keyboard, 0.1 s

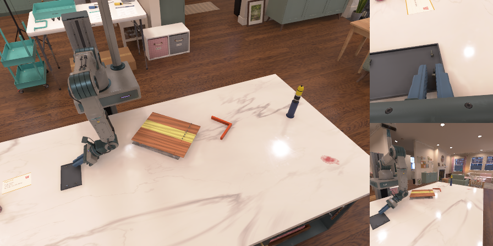R -565 1024 752, -85 48 -22, -25 0 97, 12. Base. Camera 1047, -1 70 71, 100 1 0

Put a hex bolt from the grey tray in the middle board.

> r2
